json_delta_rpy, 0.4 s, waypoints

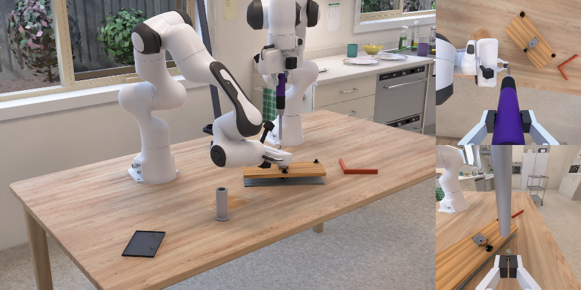R 511 -126 178, -8 98 -19, 100 8 0, 2. L 507 -115 427, -2 1 -100, -18 98 1, 30. Camera 1762 -1280 768, -77 55 -31, 59 81 -2

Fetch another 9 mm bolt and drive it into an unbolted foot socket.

{"right": {"position": {"x": -0.2, "y": 0.0, "z": -0.1}, "grip": 0.00}, "left": {"position": {"x": 1.4, "y": -2.2, "z": -8.5}, "rotation": {"roll": -0.2, "pitch": 0.0, "yaw": -0.2}, "grip": 0.00}}
